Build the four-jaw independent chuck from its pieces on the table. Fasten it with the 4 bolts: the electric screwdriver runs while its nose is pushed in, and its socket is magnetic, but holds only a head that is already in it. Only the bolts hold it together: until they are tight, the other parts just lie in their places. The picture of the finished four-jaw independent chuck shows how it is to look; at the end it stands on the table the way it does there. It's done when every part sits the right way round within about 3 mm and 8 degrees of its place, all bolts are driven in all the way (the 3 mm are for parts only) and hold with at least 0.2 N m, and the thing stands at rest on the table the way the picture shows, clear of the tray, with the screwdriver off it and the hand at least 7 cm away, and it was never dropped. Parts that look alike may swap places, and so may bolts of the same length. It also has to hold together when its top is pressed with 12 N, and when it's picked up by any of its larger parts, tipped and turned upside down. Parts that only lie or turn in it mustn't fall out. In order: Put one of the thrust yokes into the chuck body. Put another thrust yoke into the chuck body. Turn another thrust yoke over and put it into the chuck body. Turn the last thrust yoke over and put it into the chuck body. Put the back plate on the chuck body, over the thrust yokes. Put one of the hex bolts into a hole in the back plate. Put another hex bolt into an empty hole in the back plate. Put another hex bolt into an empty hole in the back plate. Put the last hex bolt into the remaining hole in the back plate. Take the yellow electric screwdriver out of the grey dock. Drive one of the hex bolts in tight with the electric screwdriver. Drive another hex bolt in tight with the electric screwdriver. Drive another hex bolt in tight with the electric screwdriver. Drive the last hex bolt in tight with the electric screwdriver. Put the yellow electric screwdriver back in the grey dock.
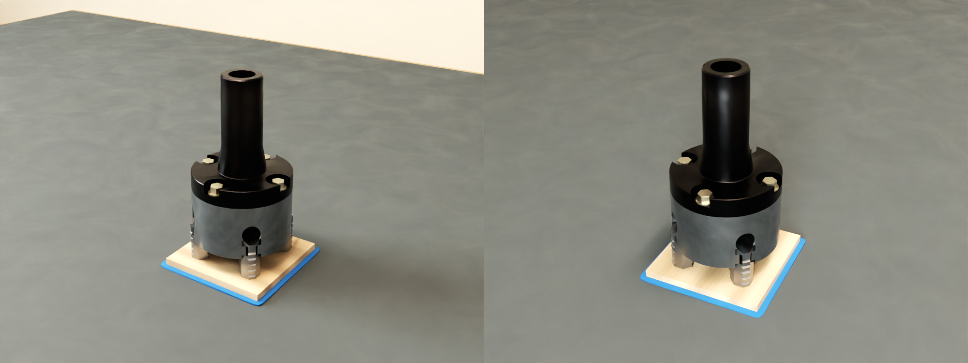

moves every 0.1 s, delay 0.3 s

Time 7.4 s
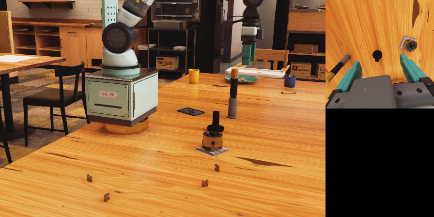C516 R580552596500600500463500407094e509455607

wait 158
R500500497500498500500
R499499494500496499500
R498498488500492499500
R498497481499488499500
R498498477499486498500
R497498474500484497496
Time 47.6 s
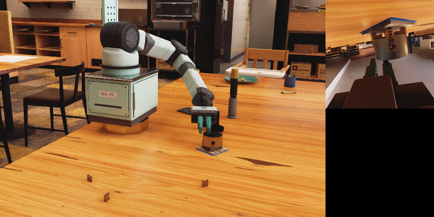C516 R538607561494525403600500494022e512553684

R504490506
R502494504
hold
hold
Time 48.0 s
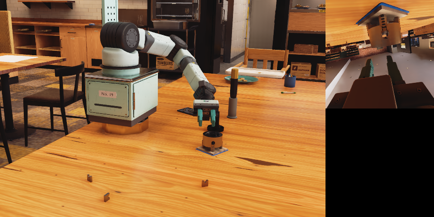C516 R540601565495526403600500495034e512548687

hold
hold
hold
hold
hold
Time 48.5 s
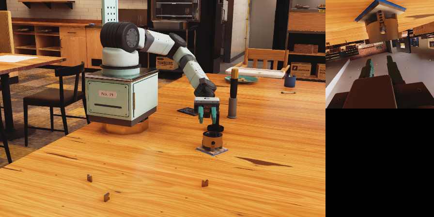C516 R541600565495525403600500495034e511547687

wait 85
R497499497502500500500
R493498492504500500500
R487497483508499500500
R481495475512498499500
R476494470515497499500
R473495467516497500500
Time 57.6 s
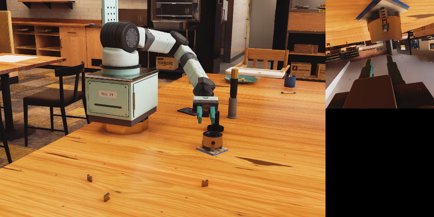C516 R538599561496532405600500496034e515542685

R470497464517497500500
R470498464517497500500
R471499463517497500500e537455416
R472499463517497500500
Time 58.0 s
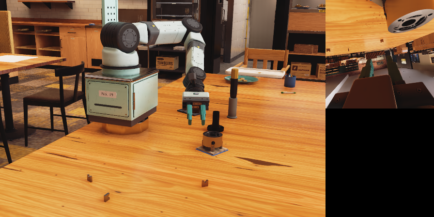C516 R526597547500553415600500500034e533524667

R471501461518497500500
R470503461518497500500
R471505462517497500500
R471507463517498501500
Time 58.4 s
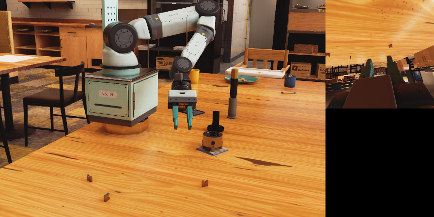C516 R514597530503573432600500504034e545505627

R470507464517498501500e467471416
R470506465517497501500
R471507465517497501500e456483432
R471507464517497502500e461496442
